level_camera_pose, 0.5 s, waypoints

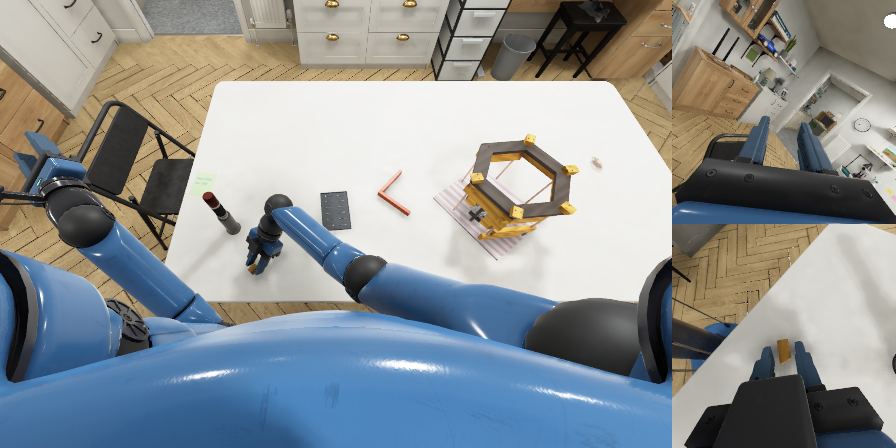R -247 802 247, -43 77 -48, -74 0 67, 31. L -588 408 359, -70 -8 71, 64 -50 58, 40. Base. Head 0 64. Camera 826, 0 90 44, 100 0 0
R438700312457577452426500567031 L353602340430492571564450558040 B500500500 E500500

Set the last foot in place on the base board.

R438700312456577453426499568000 E501500
